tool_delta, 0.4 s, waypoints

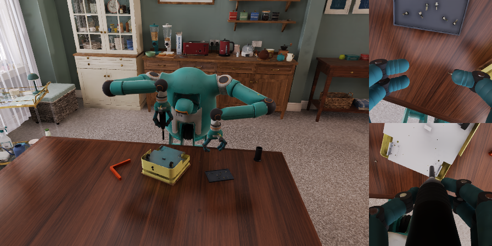R -117 645 1243, 1 100 5, -100 1 1, 23, tips 0 -20 145, 12 21 147, -12 19 146. L 180 798 1201, 0 100 1, -96 1 -30, 50, tips 0 34 131, 12 -33 132, -12 -33 132. Base. Camera 922, 0 46 89, 100 -1 0

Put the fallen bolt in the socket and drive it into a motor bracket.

R500500499500500500485t500530484i500473489m500476490 L432559548500500551501t500500500i500500500m500500500 B500500500
